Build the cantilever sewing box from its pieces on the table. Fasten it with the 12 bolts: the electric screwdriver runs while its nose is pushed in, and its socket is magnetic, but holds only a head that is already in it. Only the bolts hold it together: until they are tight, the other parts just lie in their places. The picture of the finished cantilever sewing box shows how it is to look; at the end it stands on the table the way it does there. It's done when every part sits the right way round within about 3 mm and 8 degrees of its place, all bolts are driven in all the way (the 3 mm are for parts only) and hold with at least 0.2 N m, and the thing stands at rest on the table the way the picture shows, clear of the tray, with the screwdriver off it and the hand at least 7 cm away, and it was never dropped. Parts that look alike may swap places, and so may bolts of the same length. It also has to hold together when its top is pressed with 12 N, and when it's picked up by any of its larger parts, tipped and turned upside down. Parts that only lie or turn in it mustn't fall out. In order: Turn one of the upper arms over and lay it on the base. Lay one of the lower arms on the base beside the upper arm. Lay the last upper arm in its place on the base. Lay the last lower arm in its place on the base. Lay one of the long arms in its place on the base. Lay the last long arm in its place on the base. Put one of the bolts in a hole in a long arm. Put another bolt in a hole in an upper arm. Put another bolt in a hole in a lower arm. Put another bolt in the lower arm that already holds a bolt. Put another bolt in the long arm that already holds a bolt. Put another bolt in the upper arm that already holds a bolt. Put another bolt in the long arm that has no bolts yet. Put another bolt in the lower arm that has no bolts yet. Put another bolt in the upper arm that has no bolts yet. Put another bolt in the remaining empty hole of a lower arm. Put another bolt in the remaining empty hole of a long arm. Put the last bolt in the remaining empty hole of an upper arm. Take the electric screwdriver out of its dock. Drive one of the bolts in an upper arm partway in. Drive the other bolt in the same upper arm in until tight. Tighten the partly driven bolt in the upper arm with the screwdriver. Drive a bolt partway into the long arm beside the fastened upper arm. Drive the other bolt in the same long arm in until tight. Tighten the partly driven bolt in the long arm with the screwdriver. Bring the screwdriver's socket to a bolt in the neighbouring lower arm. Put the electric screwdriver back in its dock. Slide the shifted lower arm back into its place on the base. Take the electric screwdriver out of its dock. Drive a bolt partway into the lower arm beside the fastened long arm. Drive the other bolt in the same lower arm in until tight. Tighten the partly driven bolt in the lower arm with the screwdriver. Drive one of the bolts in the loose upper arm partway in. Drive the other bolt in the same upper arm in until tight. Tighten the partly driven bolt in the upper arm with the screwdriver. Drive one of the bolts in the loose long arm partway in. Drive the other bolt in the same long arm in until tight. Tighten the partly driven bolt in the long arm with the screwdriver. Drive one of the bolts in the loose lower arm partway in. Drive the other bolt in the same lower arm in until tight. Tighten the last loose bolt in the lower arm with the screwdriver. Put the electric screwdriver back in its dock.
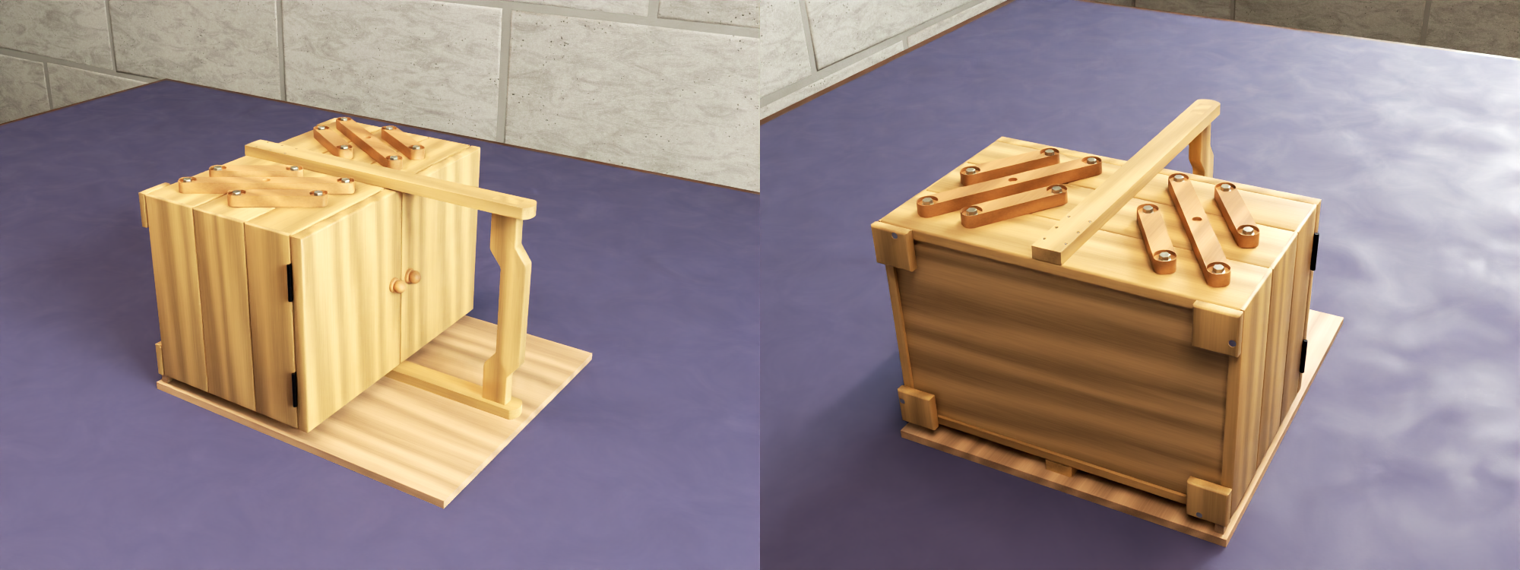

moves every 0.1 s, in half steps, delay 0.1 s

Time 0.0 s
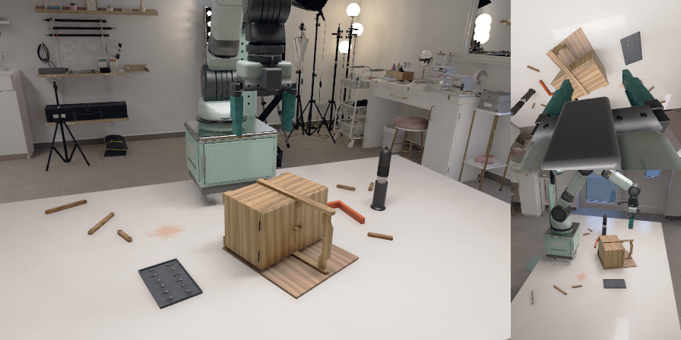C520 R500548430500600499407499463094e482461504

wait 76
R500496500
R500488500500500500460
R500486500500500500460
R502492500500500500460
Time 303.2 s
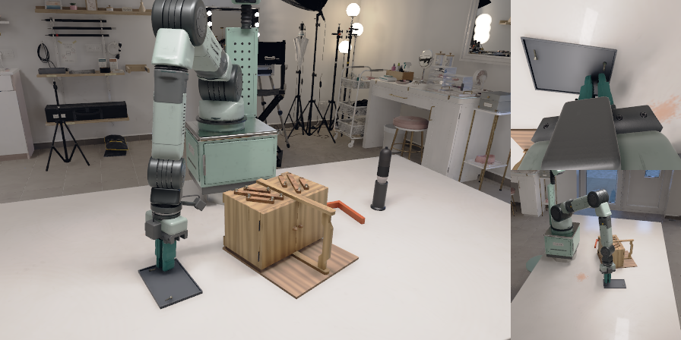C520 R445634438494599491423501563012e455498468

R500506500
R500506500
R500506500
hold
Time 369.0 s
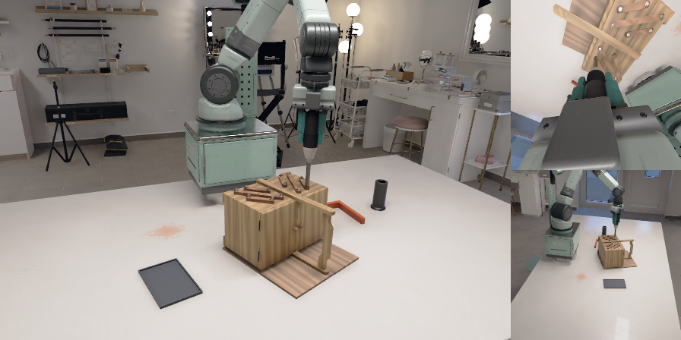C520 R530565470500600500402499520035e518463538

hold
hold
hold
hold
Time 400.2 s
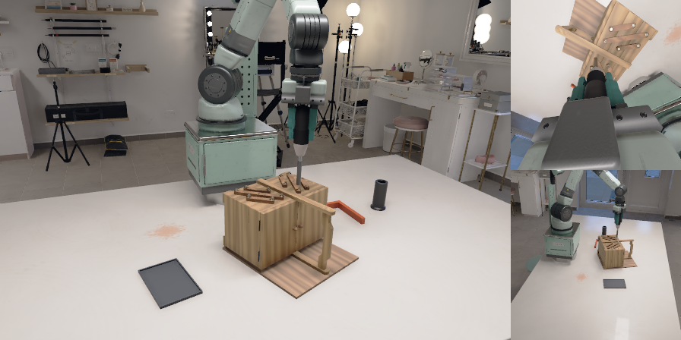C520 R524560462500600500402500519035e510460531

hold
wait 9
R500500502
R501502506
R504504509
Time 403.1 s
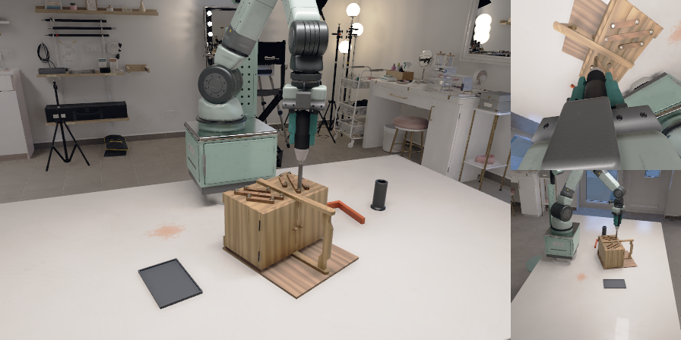C520 R525564465501600499402501519035e510460532

hold
hold
R498508502
hold
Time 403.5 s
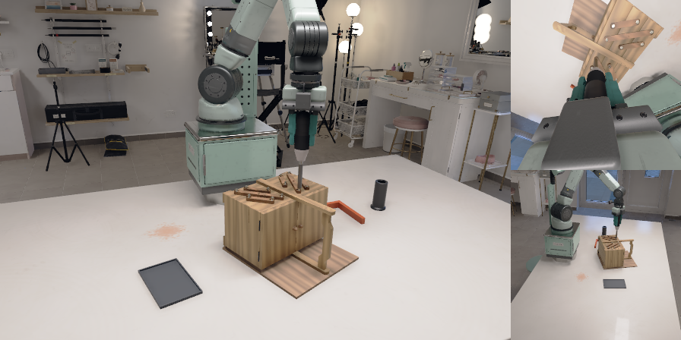C520 R525564465501600499402501519035e510460531

hold
hold
hold
R498510502
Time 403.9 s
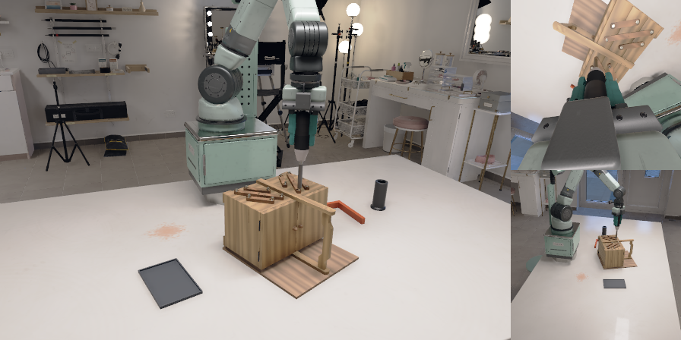C520 R525564465501600499402501519035e510460531

hold
hold
hold
hold
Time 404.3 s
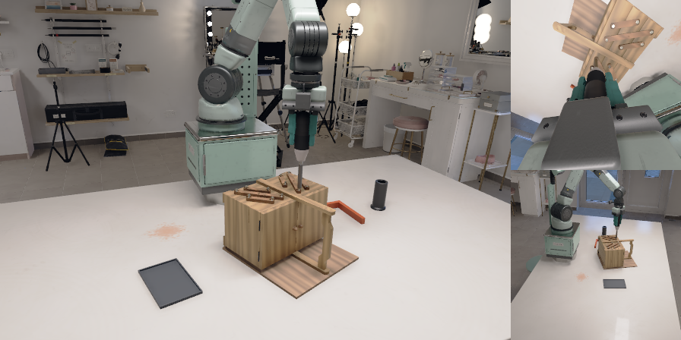C520 R525564465501600499402501519035e510460531

hold
hold
R498508502
R498504502
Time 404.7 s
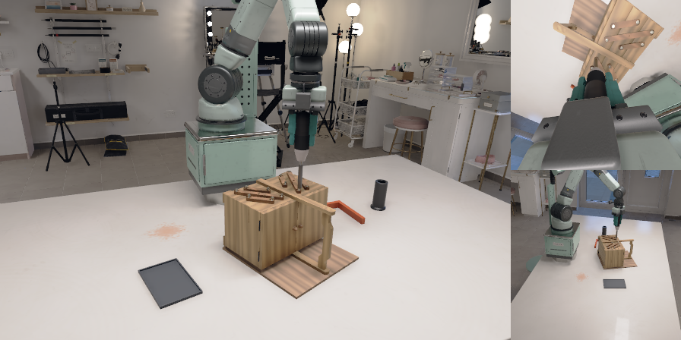C520 R525564465501600499402501519035e510460531

R498498502
R498496502
R498498502
R498498502
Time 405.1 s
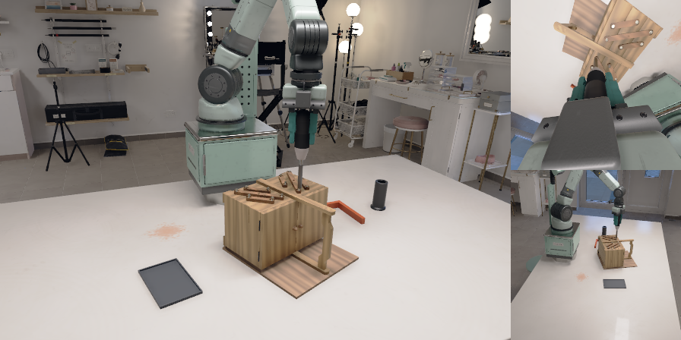C520 R525563465501600499402501519035e510460532

R497498503
hold
R498500502
R500504502
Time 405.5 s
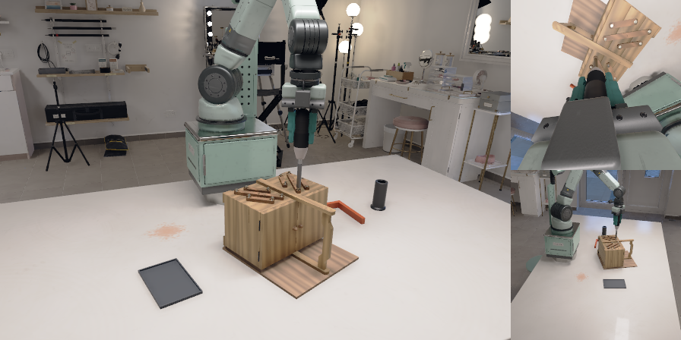C520 R524563465500600499402500519035e509460532

R500508502
R500512502
R498512502
hold
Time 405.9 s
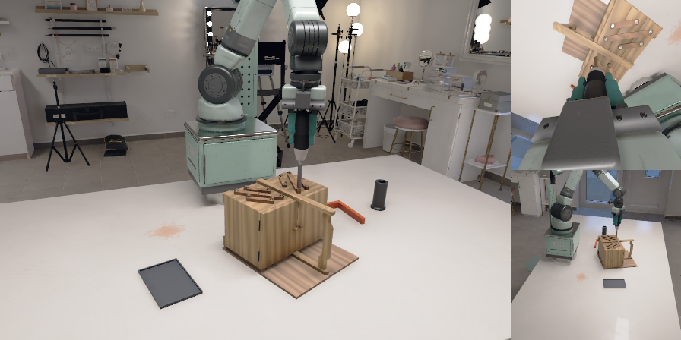C520 R524564465501600498402501519035e510460532

R499508504
hold
hold
R498508502
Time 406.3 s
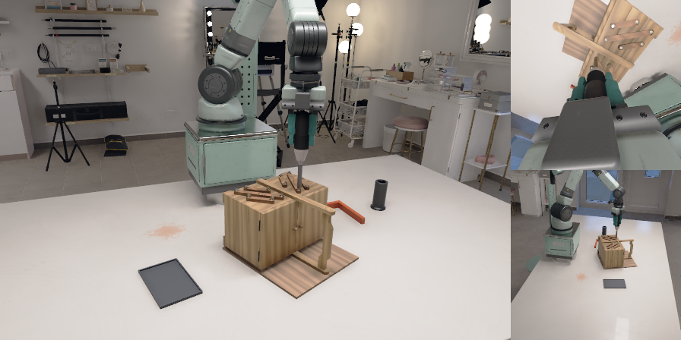C520 R524564465501600498402501519035e510460532

hold
hold
R499508504
hold
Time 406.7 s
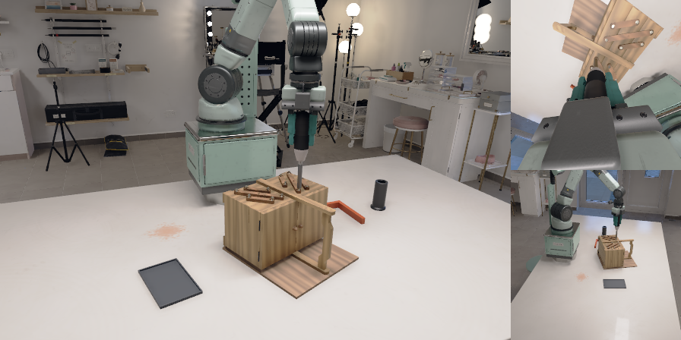C520 R524564465501600498402501519035e510460532

hold
hold
hold
hold
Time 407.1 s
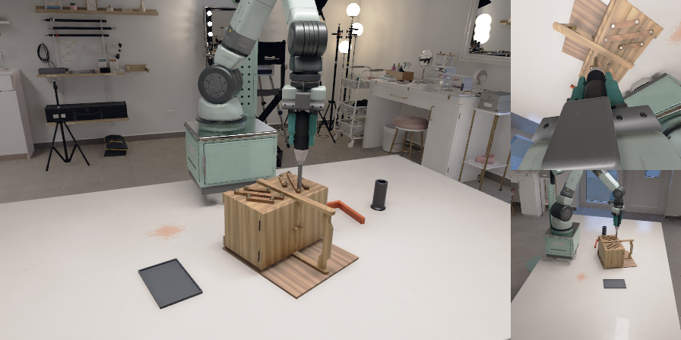C520 R524564465501600498402501519035e510460532

hold
hold
hold
hold
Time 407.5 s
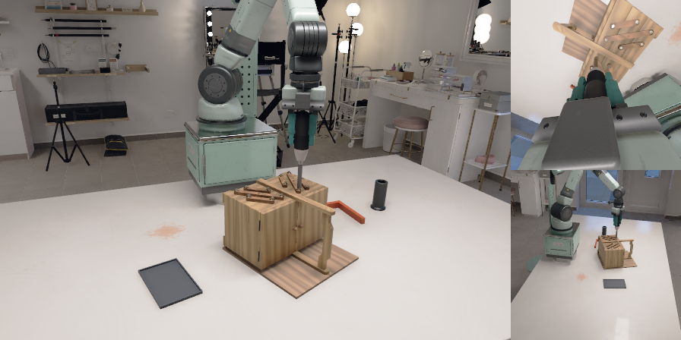C520 R524564465501600498402501519035e510460532

R497502503
R497492503
R498482498
R500474490e503500503
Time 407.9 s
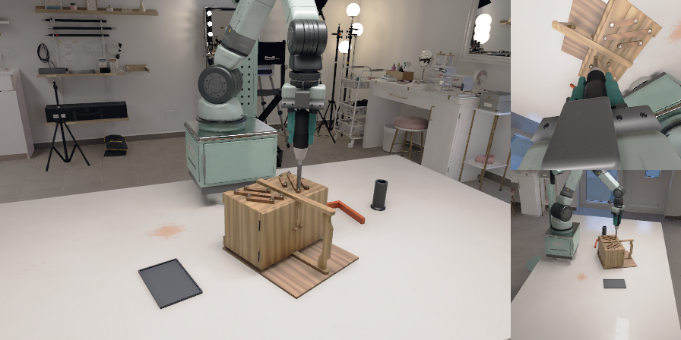C520 R524563465500600499402500519035e509459532

R500480484
R500492482
hold
R499498496
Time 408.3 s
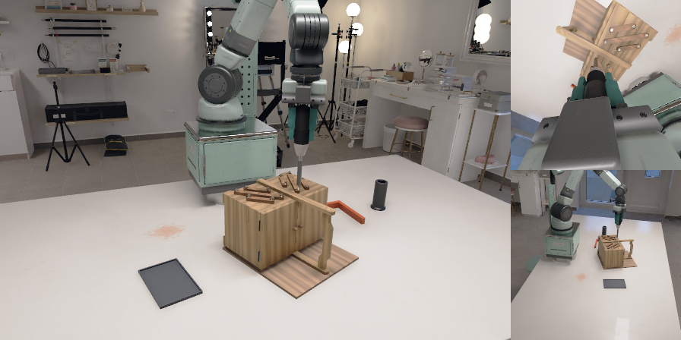C520 R524560462500600500402500519035e510460531

hold
hold
hold
hold
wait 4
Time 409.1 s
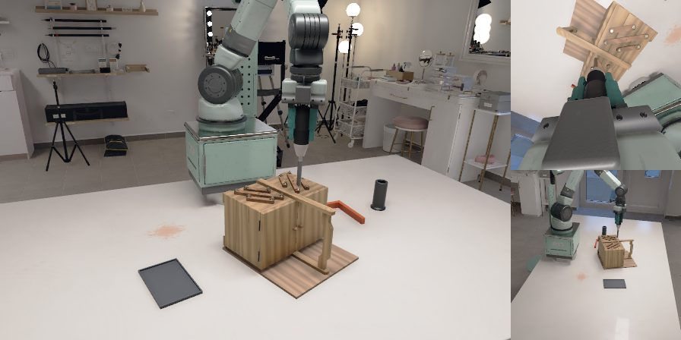C520 R524560462500600500402500519035e510460531

hold
hold
hold
hold
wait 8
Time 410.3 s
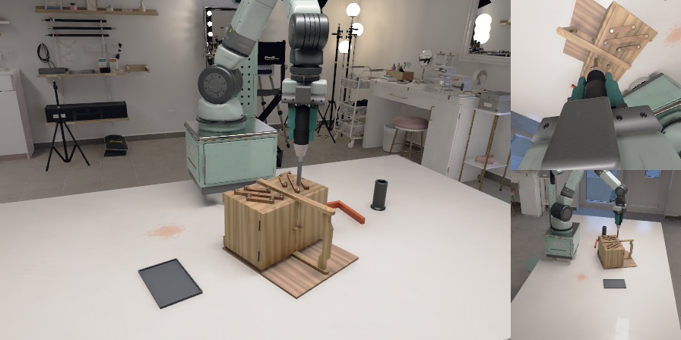C520 R524560462500600500402500519035e510460531

hold
hold
hold
hold
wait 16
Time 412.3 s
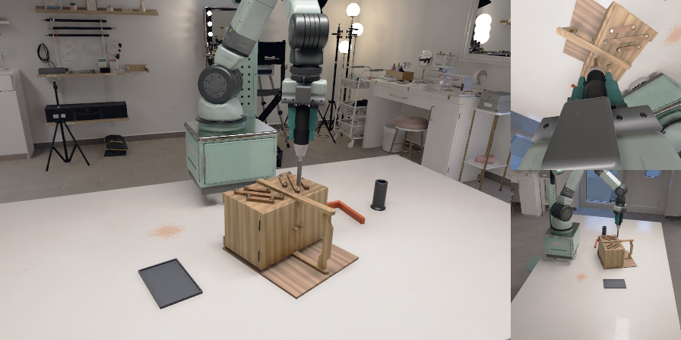C520 R524560462500600500402500519035e510460531

hold
hold
hold
hold
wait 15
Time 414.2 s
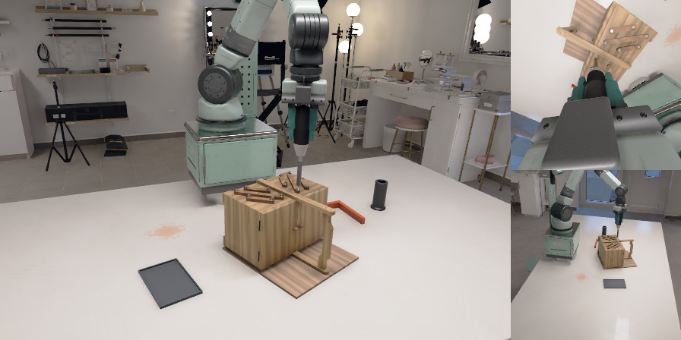C520 R524560462500600500402500519035e510460531

hold
hold
hold
hold
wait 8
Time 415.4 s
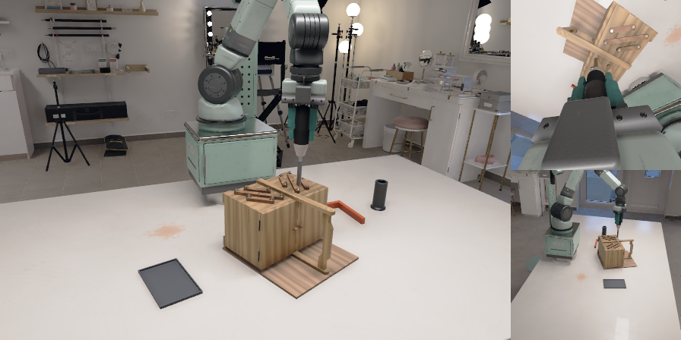C520 R524560462500600500402500519035e510460531

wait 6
R500498502
R500500508
R500500510
R500500510
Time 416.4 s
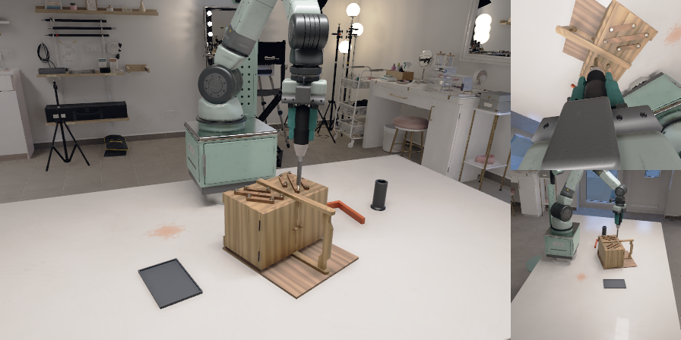C520 R524560463500600500402500519035e510460532

R500500510
R500500508
R501502504
hold
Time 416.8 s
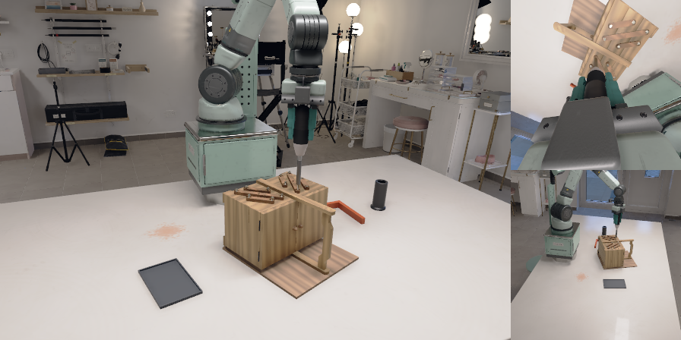C520 R524561465500600499402500519035e509459533

R500502500
R500502500
R500504500
R500504500
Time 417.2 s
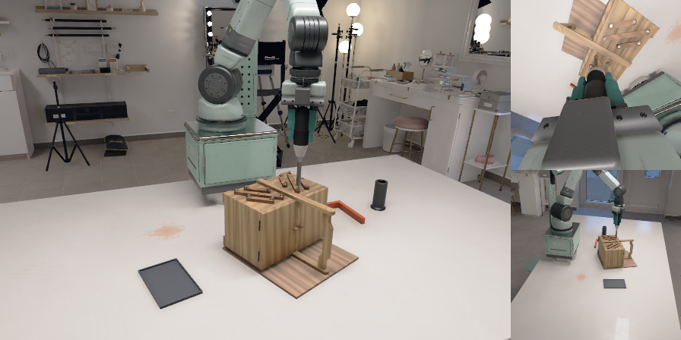C520 R524562465500600499402500519035e509459532

hold
R500500500
hold
hold
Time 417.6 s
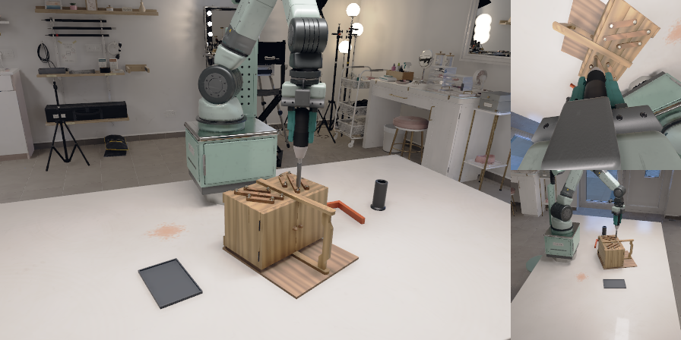C520 R524563465500600500402500519035e510460532

hold
hold
hold
R500500500
R500502500
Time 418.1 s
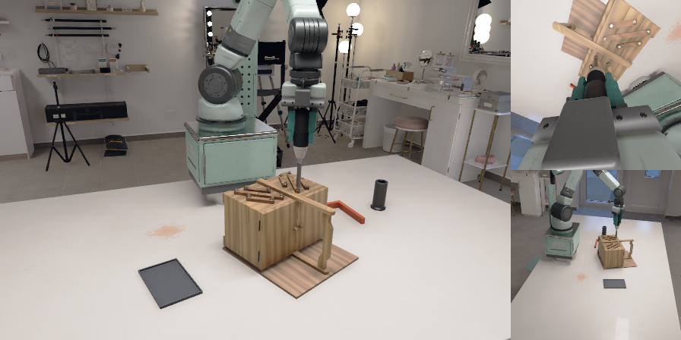C520 R524563465500600500402500519035e510460532

R502502500
R504500499
R504500499
R502502500
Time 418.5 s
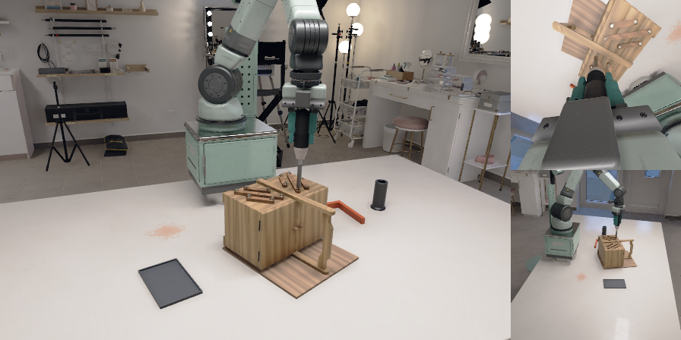C520 R524563465500600500402500519035e510460532

R500504500
R500508500
R500510502
R500510502
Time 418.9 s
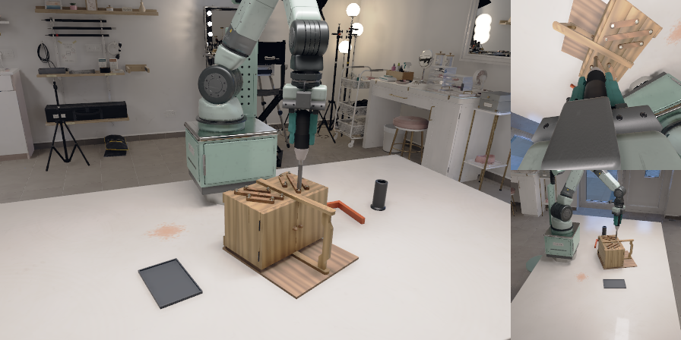C520 R525564465500600500402500519035e511460532

hold
hold
hold
hold
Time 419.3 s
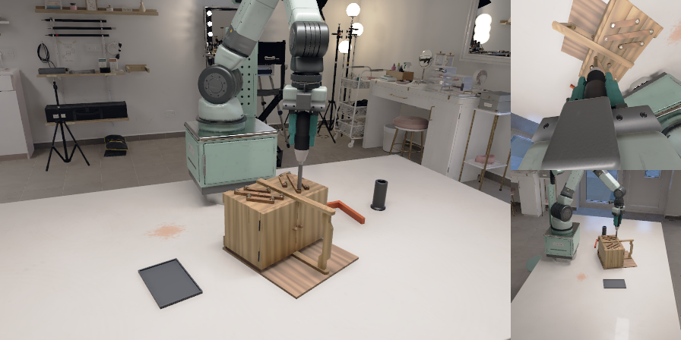C520 R525564465500600499402500519035e511460531

hold
hold
hold
hold
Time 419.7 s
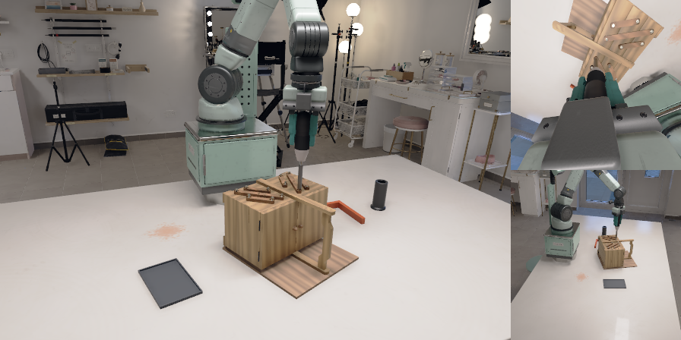C520 R525564465500600500402500519035e511460531

R498508500
hold
hold
hold
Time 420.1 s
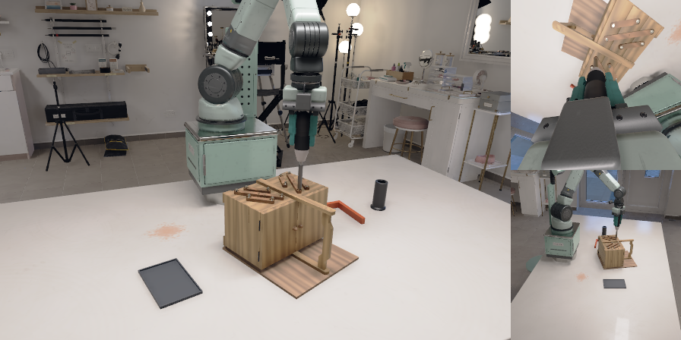C520 R525565465501600500402501519035e511460531

hold
hold
hold
hold
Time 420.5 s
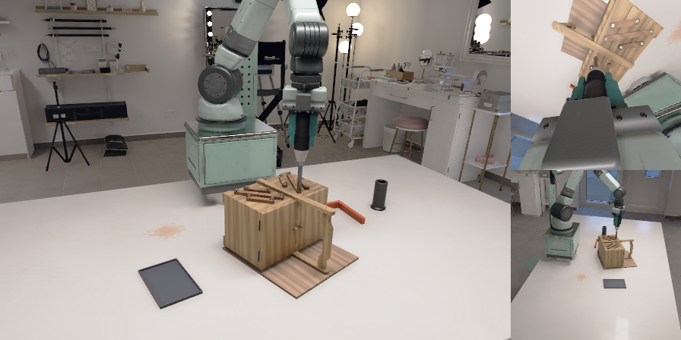C520 R525565465500600500402500519035e511460531

hold
hold
hold
hold
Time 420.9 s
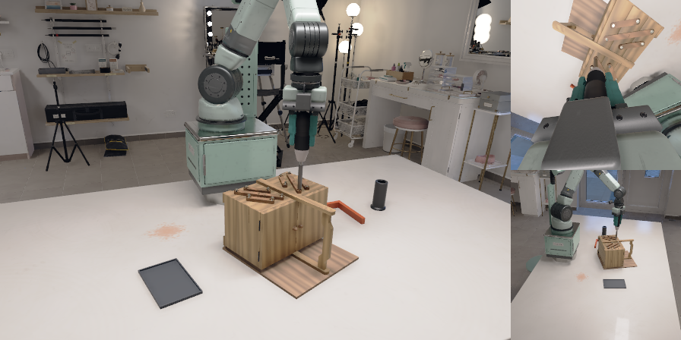C520 R525565465501600500402501519035e511460531

hold
hold
hold
hold
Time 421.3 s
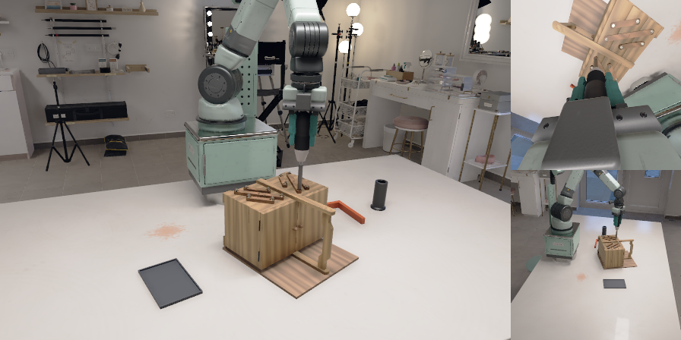C520 R525565465501600500402501519035e511460531

hold
hold
R498506500
hold
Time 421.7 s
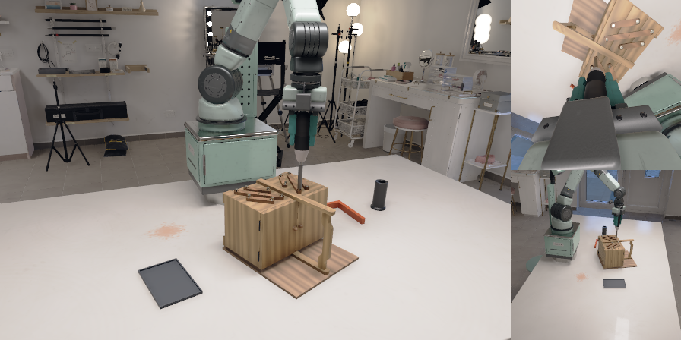C520 R525565465501600500402501519035e511460531

R500506500
hold
R500506502
R498506502
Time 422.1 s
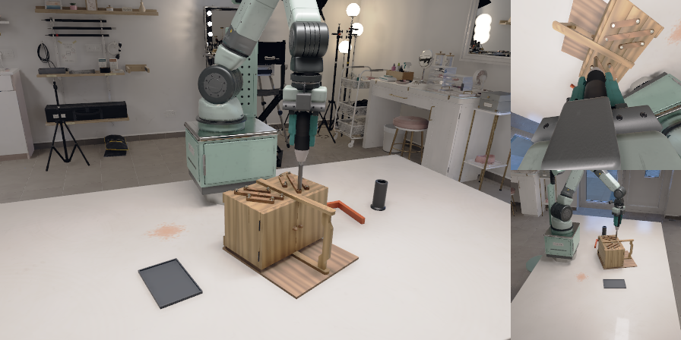C520 R525564465500600500402500519035e511460531

R497506503
hold
R496506501
hold
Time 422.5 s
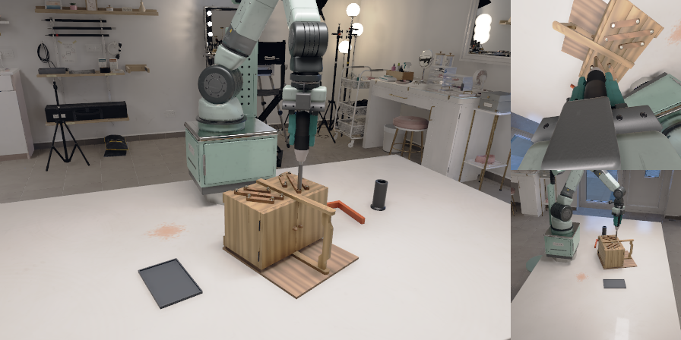C520 R525564465501600499402501519035e511460531

hold
R500506500
hold
hold
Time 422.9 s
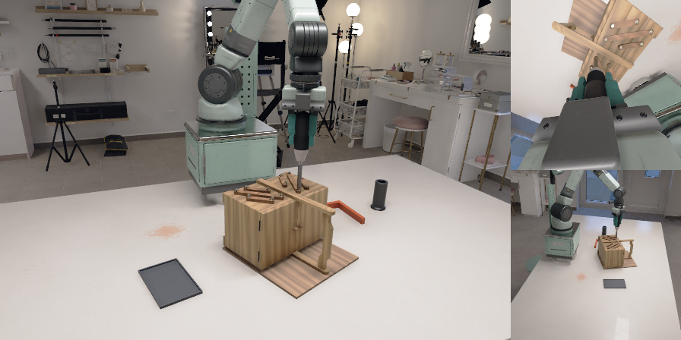C520 R524564465500600499402500519035e511460531

R500506500
hold
hold
R498506502
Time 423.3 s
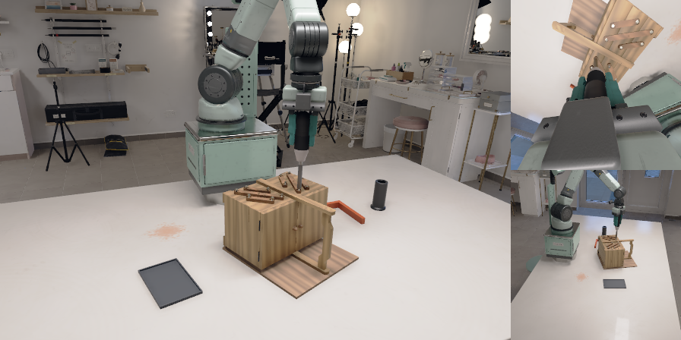C520 R525564465500600500402500519035e511460531

hold
hold
hold
hold
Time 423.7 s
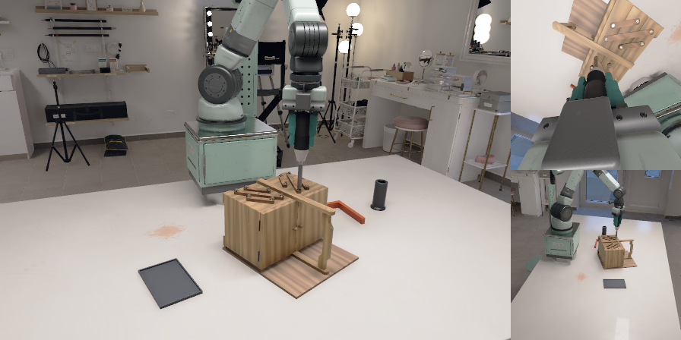C520 R525564465501600499402501519035e511460531

hold
hold
hold
hold
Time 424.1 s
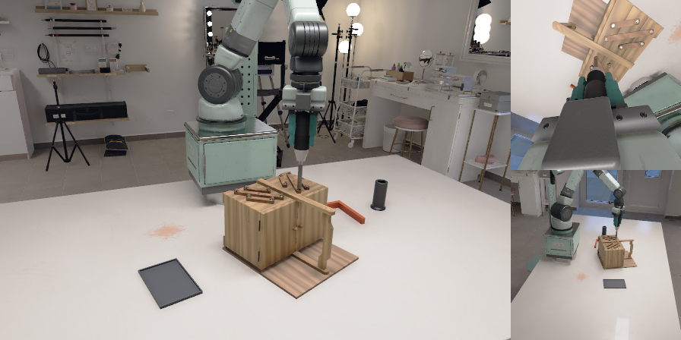C520 R525564465501600499402501519035e511460531

hold
hold
hold
hold
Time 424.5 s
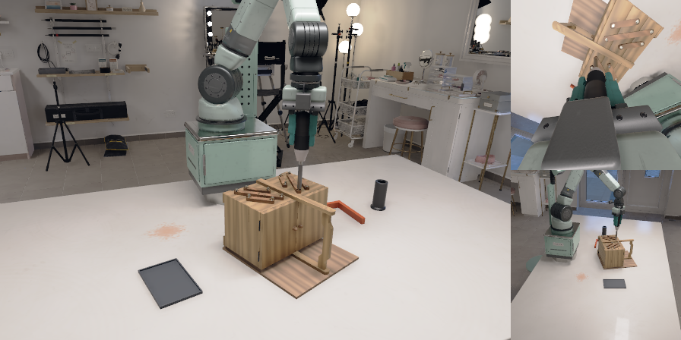C520 R525564465501600499402501519035e511460531

hold
hold
R500506500
R500506498
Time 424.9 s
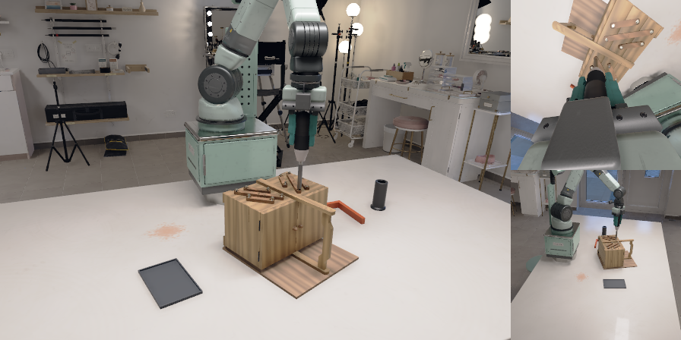C520 R525564465501600499402501519035e511460531

R500506500
R500506502
R501506504
R499506504
